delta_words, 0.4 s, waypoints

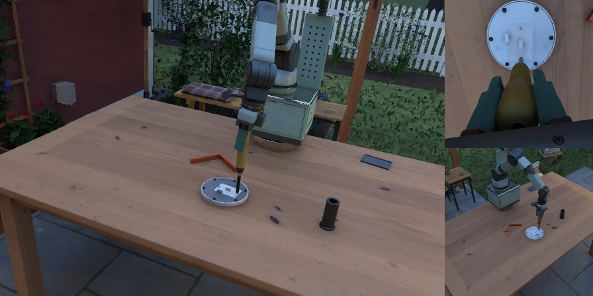R 100 495 1054, -13 99 5, 34 0 94, 35. Camera 696, 4 44 90, 100 -8 0

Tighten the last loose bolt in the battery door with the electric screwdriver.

R down 3 near 1 close 35
